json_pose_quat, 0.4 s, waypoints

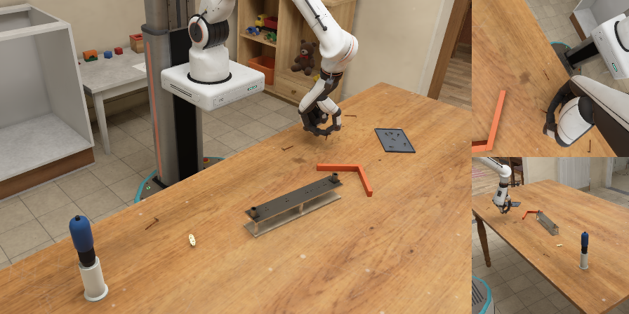R 593 40 52, 41 28 -87, -85 -23 -47, 0, tips 24 57 154, 27 75 156, 9 63 94, -14 59 84, -31 58 76. Base. Camera 1224 -973 717, -60 58 -55, 69 73 1
{"arm": {"position": [0.593, 0.040, 0.052], "rotation": [0.241, -0.778, 0.573, -0.086], "gripper": 0.000, "thumb": [0.024, 0.057, 0.154], "index": [0.027, 0.075, 0.156], "middle": [0.009, 0.063, 0.094], "ring": [-0.014, 0.059, 0.084], "little": [-0.031, 0.058, 0.076]}, "base": [0.000, 0.000, 0.000]}

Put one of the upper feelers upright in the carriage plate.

{"arm": {"position": [0.619, 0.008, 0.059], "rotation": [0.292, -0.676, 0.671, -0.089], "thumb": [0.025, 0.060, 0.153], "index": [0.027, 0.073, 0.155], "ring": [-0.015, 0.059, 0.084], "little": [-0.030, 0.058, 0.076]}}
